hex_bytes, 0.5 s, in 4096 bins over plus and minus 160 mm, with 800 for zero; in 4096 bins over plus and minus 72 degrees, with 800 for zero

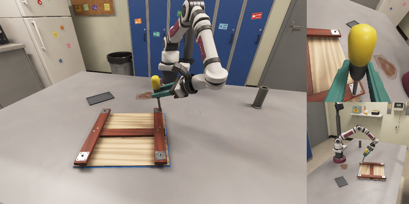R 7 277 529, -72 46 52, 43 -29 86, 29. Camera 434, -1 52 85, 100 2 0

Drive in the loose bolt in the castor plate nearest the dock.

82E8077EA800800800FFF
